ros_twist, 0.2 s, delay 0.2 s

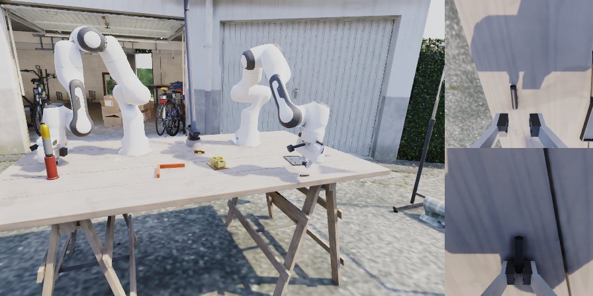R 180 -740 14, -4 -14 -99, -96 28 0, 9. L 648 373 57, -3 -14 -99, -98 18 0, 26. Camera 1570 -379 448, -90 33 -28, 34 94 2

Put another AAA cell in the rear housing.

right_twist: {linear: {x: 0.003, y: 0.002, z: 0.000}, angular: {x: 0.00, y: 0.00, z: 0.00}}
right_gripper: {position: 0.000}
left_twist: {linear: {x: 0.000, y: 0.001, z: -0.029}, angular: {x: -0.02, y: -0.03, z: 0.03}}
left_gripper: {position: 0.026}
